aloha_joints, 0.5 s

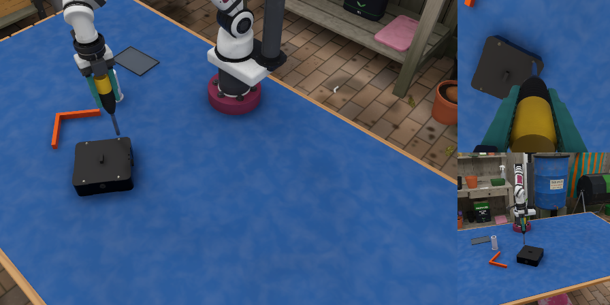R joints 14 22 96 -16 74 -111, 393 -79 210, 1 8 -100, -96 28 1, 36. Camera 776 697 961, -47 -44 -77, -68 73 0
[0.246, 0.389, 1.668, -0.272, 1.295, -1.933, 0.45]

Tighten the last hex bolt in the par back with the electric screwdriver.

[0.245, 0.396, 1.680, -0.263, 1.270, -1.926, 0.00]
